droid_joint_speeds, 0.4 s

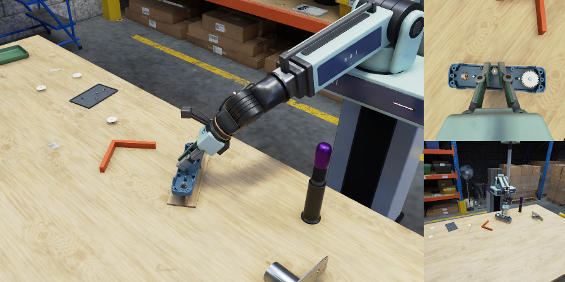R joints 14 74 6 10 -35 -44 -123, 586 -230 64, 41 -52 -75, -78 -62 0, 15. Torso joints 640. Base. Camera 1169 420 753, -59 -56 -58, -69 73 0

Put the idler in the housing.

[0.00, -0.01, 0.001, 0.001, -0.01, 0.01, 0.01, 0.90, 0.000, 0.000, 0.000, 0.000]
